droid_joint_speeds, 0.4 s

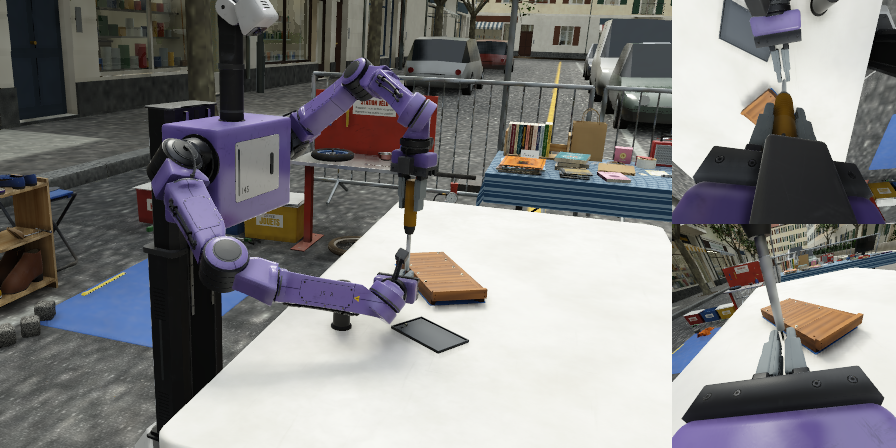R joints 52 29 112 67 130 73 -121, 540 11 849, -12 99 -7, 99 12 0, 10. L joints 133 5 50 74 -11 -92 -27, 537 20 1025, 0 0 -100, -98 19 0, 30. Torso joints 686. Base. Camera 1028 -1365 1392, -42 86 -28, 89 45 3

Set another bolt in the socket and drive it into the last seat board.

[0.00, 0.03, 0.00, 0.02, 0.00, 0.01, 0.00, 0.90, 0.01, 0.00, 0.00, -0.02, 0.02, -0.02, 0.00, 1.00, 0.000, 0.000, 0.000, 0.000]
